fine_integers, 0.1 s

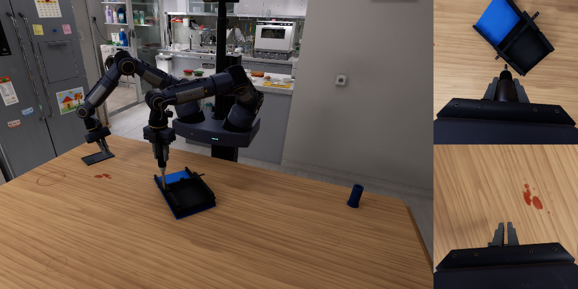R 446 -437 79, 2 38 -92, 96 -27 -9, 7. L 591 1 231, 0 0 -100, 1 100 0, 32. Base. Camera 1300 501 723, -83 -32 -46, -37 93 3
44583,-43744,7882,-22576,-16817,-3592,706,59137,132,23111,-131,-31392,-18,3178,0,0,0

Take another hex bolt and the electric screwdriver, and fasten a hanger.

44467,-49056,7331,-24366,-17338,-1893,853,59124,114,23207,-139,-31386,-13,2179,2,-1,1
